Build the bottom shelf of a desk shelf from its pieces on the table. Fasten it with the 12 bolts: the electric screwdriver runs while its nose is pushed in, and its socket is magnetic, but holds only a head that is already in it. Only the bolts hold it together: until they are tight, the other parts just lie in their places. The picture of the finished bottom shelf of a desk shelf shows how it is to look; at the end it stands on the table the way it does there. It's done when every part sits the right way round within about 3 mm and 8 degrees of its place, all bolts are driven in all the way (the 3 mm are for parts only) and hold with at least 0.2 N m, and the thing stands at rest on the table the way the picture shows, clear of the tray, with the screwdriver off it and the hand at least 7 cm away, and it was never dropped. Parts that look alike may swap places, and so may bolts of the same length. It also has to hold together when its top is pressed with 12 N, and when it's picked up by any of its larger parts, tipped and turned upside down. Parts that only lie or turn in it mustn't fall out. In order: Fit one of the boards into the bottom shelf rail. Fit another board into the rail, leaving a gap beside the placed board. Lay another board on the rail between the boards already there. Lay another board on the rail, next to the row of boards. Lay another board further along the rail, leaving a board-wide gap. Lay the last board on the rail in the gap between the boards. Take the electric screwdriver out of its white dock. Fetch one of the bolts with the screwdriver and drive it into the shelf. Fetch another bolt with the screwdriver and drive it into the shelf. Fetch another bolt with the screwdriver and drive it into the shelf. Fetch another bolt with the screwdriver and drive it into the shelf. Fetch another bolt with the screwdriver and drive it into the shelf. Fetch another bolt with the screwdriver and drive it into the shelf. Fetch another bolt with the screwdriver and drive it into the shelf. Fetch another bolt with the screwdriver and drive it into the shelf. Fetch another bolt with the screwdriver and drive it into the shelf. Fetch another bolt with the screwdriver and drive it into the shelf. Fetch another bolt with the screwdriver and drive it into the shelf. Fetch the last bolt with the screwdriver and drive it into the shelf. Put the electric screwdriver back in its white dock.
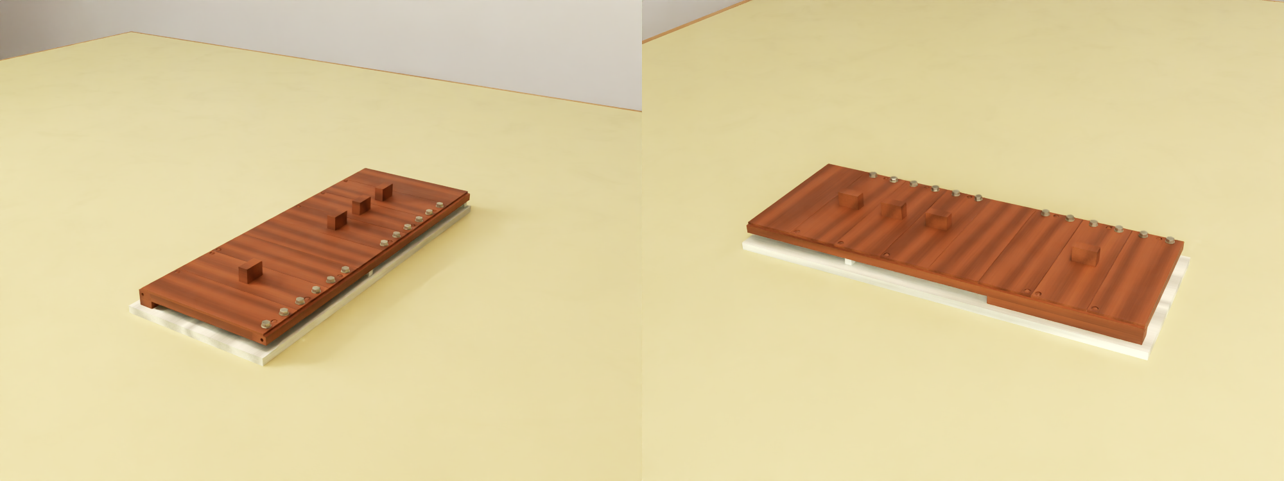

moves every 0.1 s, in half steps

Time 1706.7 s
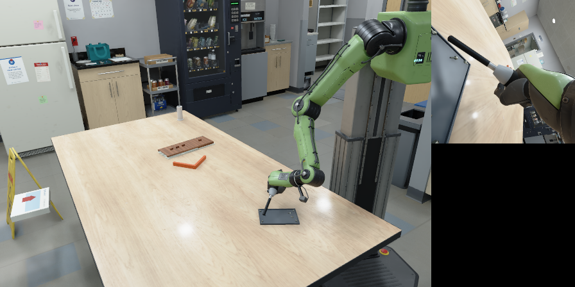C523 R553678546493580560409470529000t535564602i520538568m506537567r490534561e586598565

hold
hold
hold
Rm499509490
hold
hold
Rr499509492
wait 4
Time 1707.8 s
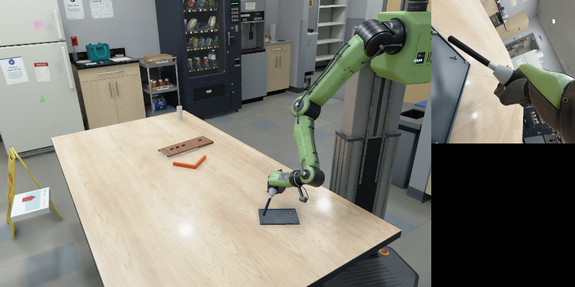C523 R553678546493580560409470529000t535564602i520538568m505537567r491534561e586597565

hold
hold
Rm500509491
Ri500506490
hold
hold
Rr499510493
hold
hold
Rm501509490
hold
Ri501506490
hold
hold
hold
hold
Rm500509490
hold
hold
hold
Rm499509491
hold
hold
hold
hold
hold
hold
Rm500509490
hold
hold
hold
hold
hold
Rm501509490
hold
hold
hold
hold
hold
Ri501506490
Rm500509491
hold
hold
Rm499509490
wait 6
R502500499
R503504498497502500500
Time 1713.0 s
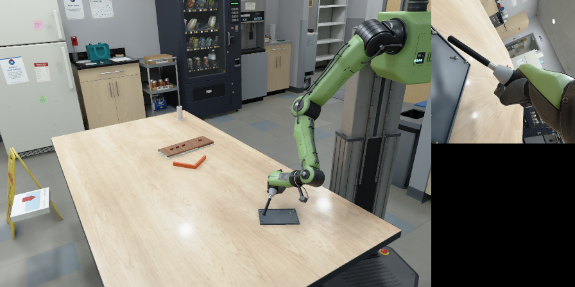C523 R553678546493580560409470529000t535564602i520538568m505537567r491534561e586597565

R505510496
R506512495499502498500m500509490
R505510494499502498500
R504510495499502498500
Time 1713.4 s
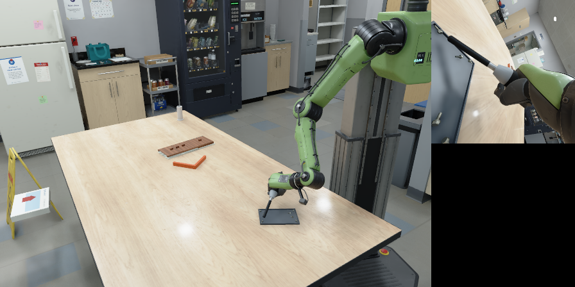C523 R553680545495580559409471531000t535564602i520538568m505537567r491534561e587599564

R502510496
R502510496496500498500m501509491
R502508496
R500504497
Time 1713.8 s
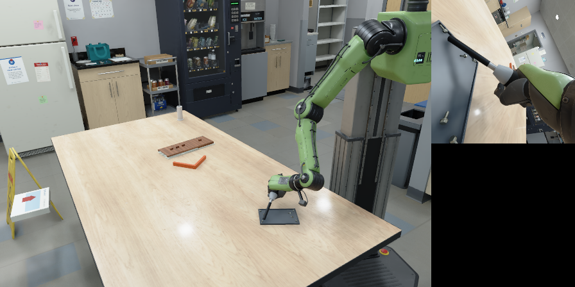C523 R554682544496581558409473531000t535564602i520538568m506537567r491534561e588599563

R499504496500502500500
R499502496
R499500496m500509490
Rr498509492
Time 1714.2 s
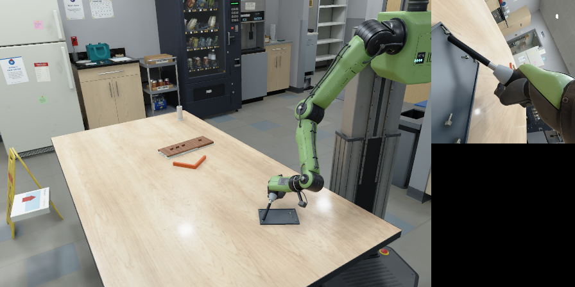C523 R553683544496581558409472532000t535564602i520538568m506537567r491534561e588600561

hold
Rr499509492
hold
Rm499509491
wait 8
Rm500509490
hold
hold
Ri501507490
Rm501509491
Rr500510493
hold
hold
hold
hold
Rm500509491
hold
Rm499509490
Rr499510493
hold
hold
hold
hold
hold
Rr498509492
hold
hold
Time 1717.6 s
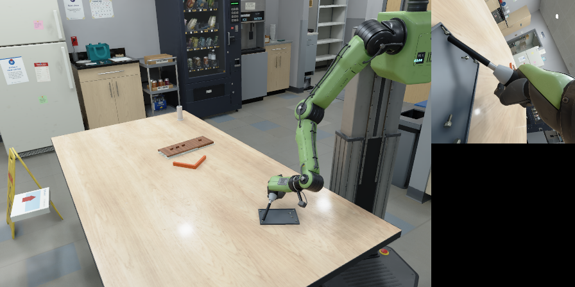C523 R553683544496581558409472532000t535564602i520538568m505537567r490534561e588600561

hold
hold
hold
Rr500510493
hold
Rm501509491
hold
hold
Ri500507490
hold
Rm500509490
hold
Rr499509492
hold
Rm499509490
hold
hold
Ri501507491
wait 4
Rm500509491
hold
Ri502506490
hold
hold
Rm501509490
hold
R496496498500498500500i501507490
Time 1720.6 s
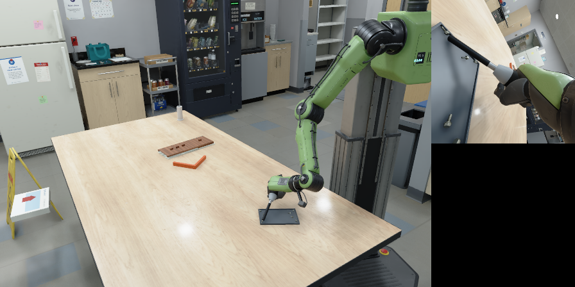C523 R553683544496581559409472532000t535564602i521538568m506537567r491534561e588600561

R495494496
R496496495500498500500r499510493
R499498496m500509491
R499498496i500507490
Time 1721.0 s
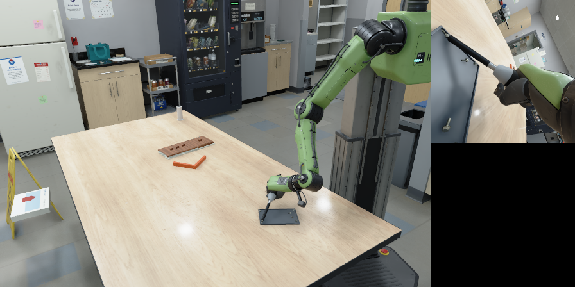C523 R552682543495581559409473531000t535564602i520538568m506537567r491534561e588599561

R499498496
R499500496m499509490
R498500494
R499498493
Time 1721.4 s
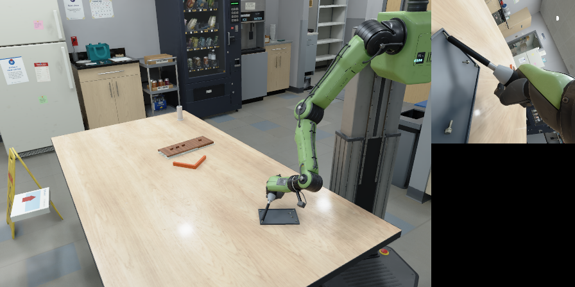C523 R551682542496581559409473531000t535564602i520538568m505537567r491534561e588600560

R501498494
R500500497497500500500
R500502500
R500504500
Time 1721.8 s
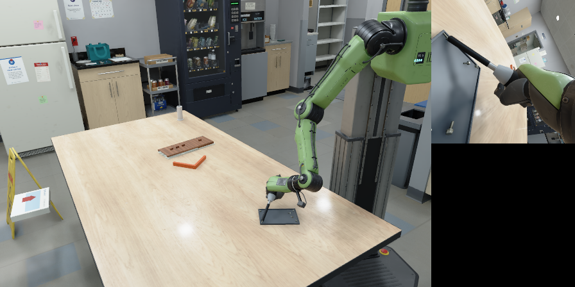C523 R551682542495581558409473531000t535564602i520538568m505537567r491534561e587599560

R502504499
R502504499
R502504499i501507490
Rm501509490
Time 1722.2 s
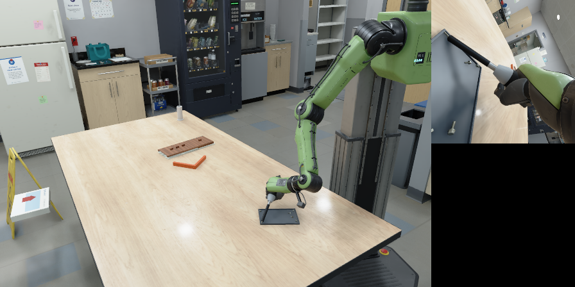C523 R551683542496582558409473531000t535564602i520538568m505537567r490534561e588600560

R500502497
hold
R499500496
R499498496502500499500
hold
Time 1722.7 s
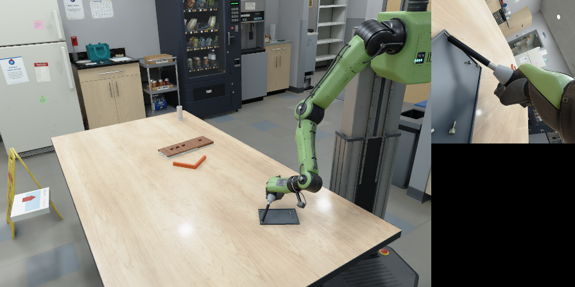C523 R551683542496582558409473531000t535564602i520538568m506537567r490534561e588600560

R499496496
Ri502506490m500509490
R499496496
R499496496500500500500
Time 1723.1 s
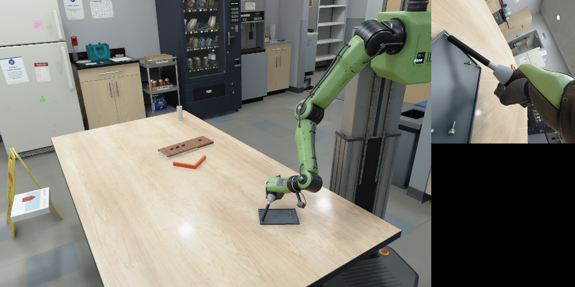C523 R551682542496581558409473531000t535564602i520538568m506537567r491534561e588600560

hold
R500496497
Ri501507490m499509490
hold
